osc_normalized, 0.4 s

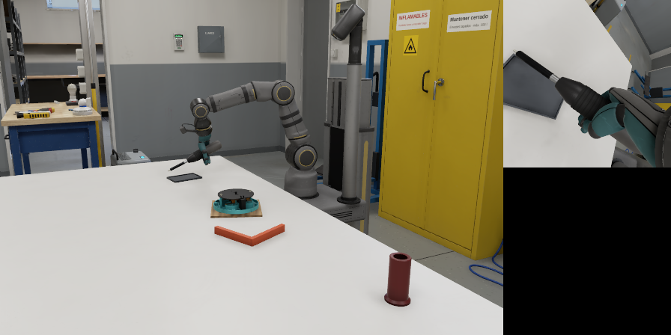R 412 -113 57, -6 39 -92, -30 -89 -35, 0, tips 13 38 101, 17 42 103, 4 31 101. Base. Camera 971 1521 448, -41 -88 -23, -91 42 -1

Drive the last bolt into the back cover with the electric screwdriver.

[-0.002, -0.003, 0.229, -0.021, -0.120, 0.000, 1.00, 0.000, 0.000, 0.000, 0.000, 0.000, 0.000, 0.000, 0.000, 0.000, 0.000, 0.000, 0.000]
